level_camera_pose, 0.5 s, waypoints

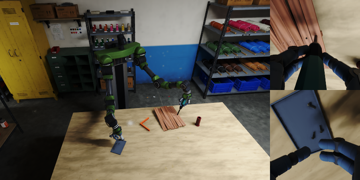R -168 1180 918, 0 100 0, -80 0 60, 13, tips 0 -16 129, 12 14 131, -12 14 131. L 482 1078 1271, -29 95 -9, 95 27 -14, 18, tips 0 18 144, 12 -18 146, -12 -17 146. Base. Camera 2000, -1 57 82, 100 1 0
R458795479500600500420500560013t500500500i500500500m500500500 L621769568471595491595527486018t500500500i500500500m500500500 B500500500

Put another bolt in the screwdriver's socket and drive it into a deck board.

L625765568460591488591538485003t500476489i500521492m500519493
